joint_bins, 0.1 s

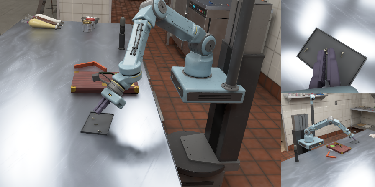R joints -29 58 31 82 -117 34 -88, 597 510 56, 63 39 -67, 52 -85 0, 5. Torso joints 432. Base. Camera 579 1471 586, -13 -89 -43, -99 11 7

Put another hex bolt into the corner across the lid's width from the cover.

126 123 127 134 140 139 127 0 128 128 128 128
